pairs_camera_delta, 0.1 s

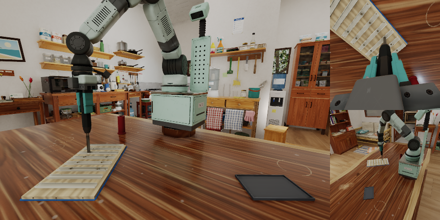R -294 -2 547, -1 99 16, -84 -9 53, 28. Camera 270, 1 -99 -16

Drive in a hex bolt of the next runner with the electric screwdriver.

position x=+11 y=+0 z=-2 rotation rx=+0.7 ry=-0.6 rz=+3.6 grip=-28
